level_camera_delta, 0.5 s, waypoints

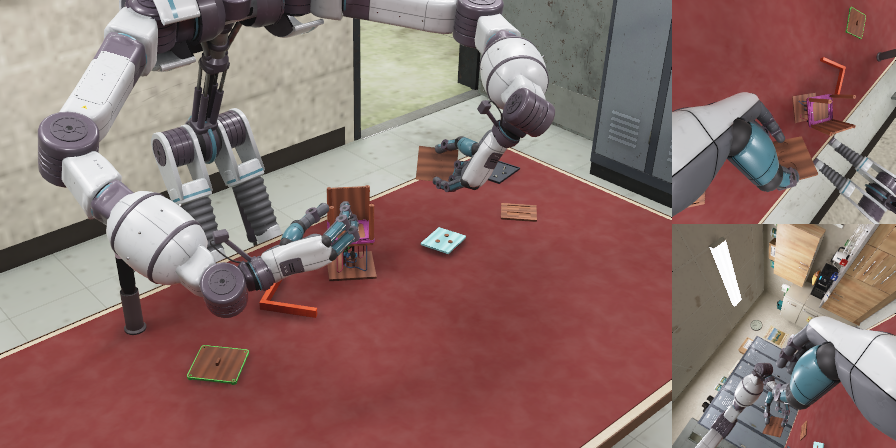R -21 833 1437, 45 -21 87, 87 -11 -48, 28, tips 21 34 153, 33 82 154, 9 82 154. L 223 925 1800, -64 34 69, 10 -85 51, 34, tips 22 -20 154, 22 -93 154, 8 -56 79. Base. Camera 1180, -1 51 86, 100 2 0

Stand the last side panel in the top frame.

R588524534500489501501t500500500i500500500m500500500 L497465422527438494485t500489499i501512498m500500500 B500500500
